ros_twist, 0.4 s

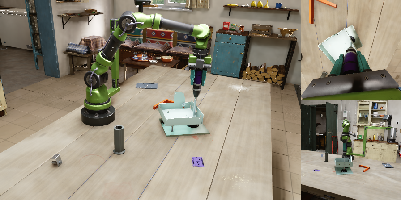R 450 142 993, 2 0 -100, 96 27 2, 37. Camera 668 -895 1361, -36 84 -41, 91 41 4

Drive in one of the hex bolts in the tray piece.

twist: {linear: {x: 0.004, y: 0.003, z: 0.000}, angular: {x: -0.03, y: 0.04, z: 0.00}}
gripper: {position: 0.000}
